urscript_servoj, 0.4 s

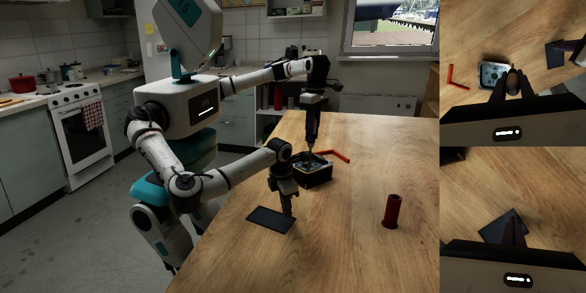R joints 65 30 -70 96 -108 86 22, 484 -70 43, 7 22 -97, 64 -76 -13, 2. L joints 106 30 -88 84 103 -101 39, 502 153 239, 0 -1 -100, -26 -97 1, 29. Torso joints 298. Base. Camera 707 -909 650, -45 80 -39, 88 47 -5
servoj([1.1405, 0.5193, -1.2140, 1.6827, -1.8804, 1.5034, 0.3764]) # right
rq_move(252) # right
servoj([1.8423, 0.5322, -1.5438, 1.4590, 1.7928, -1.7596, 0.6868]) # left
rq_move(197) # left
set_torso([0.298])
set_base([0.000, 0.000, 0.0000])

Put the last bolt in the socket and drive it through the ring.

servoj([0.9582, 0.6313, -1.0845, 1.7360, -1.7989, 1.1055, -0.0202]) # right
rq_move(255) # right
servoj([1.8523, 0.3373, -1.5473, 1.2641, 1.7935, -1.7577, 0.6868]) # left
rq_move(255) # left
set_torso([0.299])
set_base([0.000, 0.000, 0.0003])
